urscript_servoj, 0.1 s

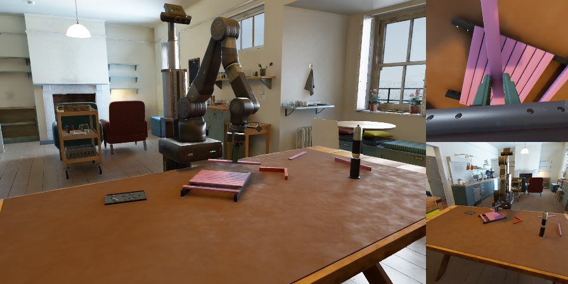R joints -11 43 105 -5 38 -51, 454 -2 109, -9 -8 -99, 91 -41 -5, 19. Torso joints 490. Base. Camera 1446 -700 415, -84 50 -19, 51 86 -1
servoj([-0.1922, 0.7451, 1.8379, -0.0917, 0.6681, -0.8844])
rq_move(212)
set_torso([0.490])
set_base([0.000, 0.000, 0.0000])

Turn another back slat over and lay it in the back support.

servoj([-0.0687, 0.7527, 1.8339, -0.1339, 0.6696, -0.8478])
rq_move(254)
set_base([0.000, 0.000, -0.0001])
